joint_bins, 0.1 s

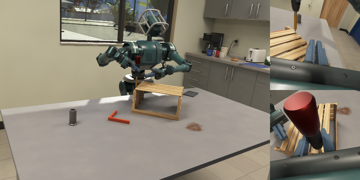R joints 59 70 -32 67 -56 84 -61, 527 -435 282, 46 75 -48, 85 -53 -1, 29. L joints 75 -5 -83 69 -49 22 -59, 446 -303 212, -3 -98 -17, -100 3 0, 4. Torso joints 310. Base. Camera 1801 -1319 589, -79 54 -28, 54 84 8

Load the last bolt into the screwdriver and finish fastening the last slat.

128 128 128 128 128 128 128 0 128 128 128 128 128 128 128 17 128 128 128 128
